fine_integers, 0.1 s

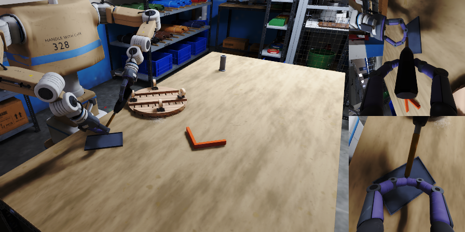R 455 -202 39, 0 57 -82, 98 14 10, 0, tips 0 -6 130, 0 4 131. L 450 -72 126, 26 -76 -59, -36 49 -79, 26, tips 0 21 145, 0 -21 145. Base. Camera 1130 -748 606, -45 73 -51, 85 52 0
45478,-20236,3870,-17162,-20506,-6464,0,0,-601,12991,0,360,13073,44962,-7244,12619,-6982,26591,-13876,2562,0,2103,14500,0,-2119,14548,0,0,0

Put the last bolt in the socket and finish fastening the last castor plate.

45481,-20236,3863,-17164,-20509,-6460,0,0,-278,12767,0,-131,12751,45020,-7400,12634,-6985,26572,-13888,1089,0,-1012,12936,0,2464,11586,0,0,0
